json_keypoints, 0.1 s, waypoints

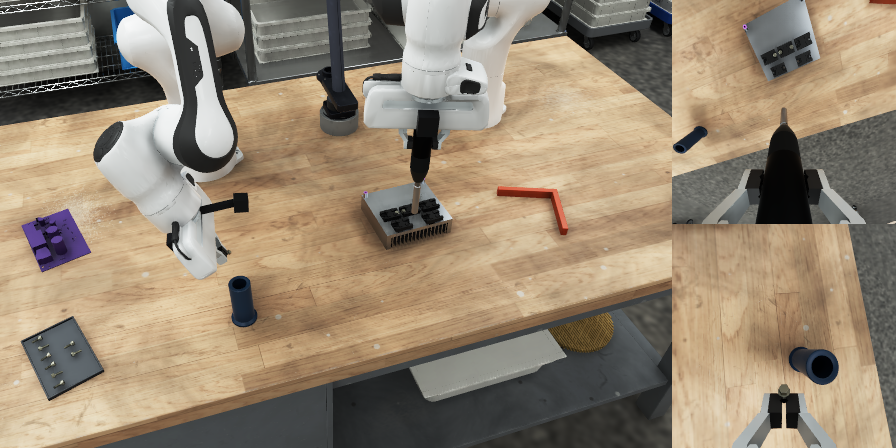R 501 -386 127, 15 47 -87, 99 -12 11, 3. L 523 -23 306, 0 0 -100, 34 94 0, 34. Camera 1307 -427 917, -70 22 -68, 30 95 0
{"right": {"points": [482.7, -442.4, 231.2, 489.7, -384.5, 125.7, 512.7, -387.3, 128.3]}, "left": {"points": [523.4, -23.2, 425.6, 532.4, 2.2, 305.6, 514.0, -48.0, 305.5]}}

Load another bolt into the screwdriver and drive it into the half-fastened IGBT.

{"right": {"points": [475.3, -368.2, 225.5, 487.6, -288.6, 135.7, 512.5, -293.5, 138.3]}, "left": {"points": [524.1, -22.5, 422.9, 527.7, -13.5, 302.9, 520.9, -32.3, 302.9]}}
